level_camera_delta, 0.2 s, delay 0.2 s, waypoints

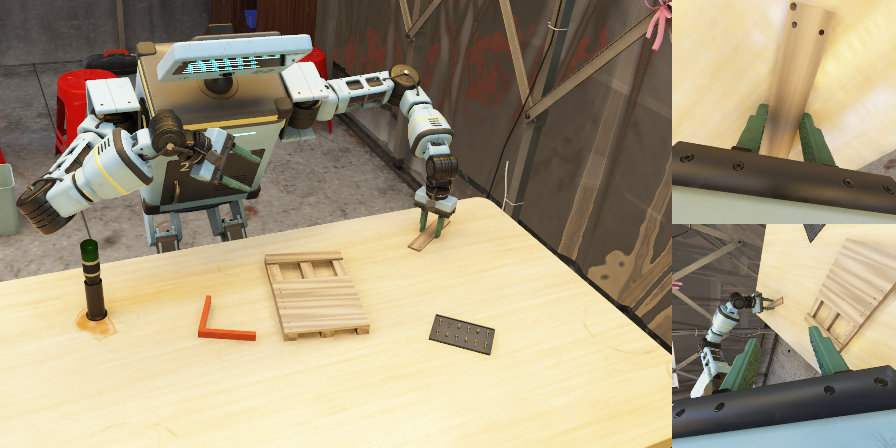R -124 795 1430, 78 54 31, -26 73 -63, 58. L 372 1137 1785, 0 100 0, -84 0 54, 38. Base. Camera 1150, 5 54 84, 100 -9 0

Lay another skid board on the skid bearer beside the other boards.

R492502496506503498498 L500493500499500501491 B499500500
